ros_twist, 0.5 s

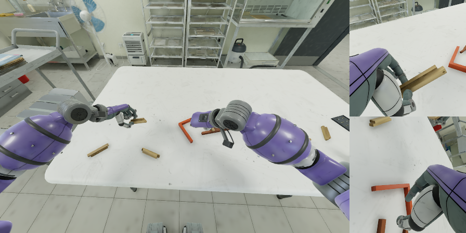R 475 -120 858, 37 -24 -90, 33 94 -12, 19, tips 15 23 124, 15 70 125, 7 43 74, -10 40 66. L 488 185 876, -9 -45 -89, -97 22 -1, 2, tips 17 -34 106, 18 -57 108, 6 -45 63, -10 -43 56. Base. Head 0 50. Camera 164 0 1307, 64 0 -77, 0 -100 0

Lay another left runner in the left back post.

right_twist: {linear: {x: -0.082, y: 0.098, z: 0.071}, angular: {x: -0.01, y: -0.67, z: -0.26}}
right_gripper: {position: 0.016}
right_thumb: {thumb_x: 0.000, thumb_y: 0.003, thumb_z: 0.001}
right_index: {index_x: 0.000, index_y: 0.000, index_z: 0.001}
right_middle: {middle_x: 0.000, middle_y: -0.001, middle_z: 0.001}
right_ring: {ring_x: 0.000, ring_y: -0.001, ring_z: 0.001}
left_twist: {linear: {x: -0.056, y: -0.174, z: 0.054}, angular: {x: -0.43, y: 0.08, z: -0.13}}
left_gripper: {position: 0.000}
left_thumb: {thumb_x: 0.000, thumb_y: 0.000, thumb_z: 0.000}
left_index: {index_x: 0.000, index_y: 0.000, index_z: 0.000}
left_middle: {middle_x: 0.000, middle_y: 0.000, middle_z: 0.000}
left_ring: {ring_x: 0.000, ring_y: 0.000, ring_z: 0.000}
cmd_vel: {linear: {x: 0.000, y: 0.000}, angular: {z: 0.000}}
head: {pan: 0.00, tilt: 0.00}
